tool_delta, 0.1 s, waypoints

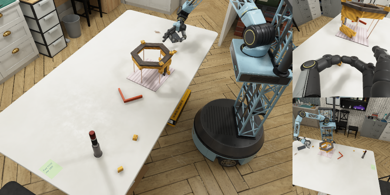R 244 1059 1612, -25 44 -86, -97 -8 24, 0, tips 0 -13 158, 30 100 174, 0 9 160, -30 100 174. Base. Camera 1154, 0 73 68, 100 0 0

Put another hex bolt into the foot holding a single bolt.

R498493526473513510500t500504498i500501500m500495498r500500499 B500500500
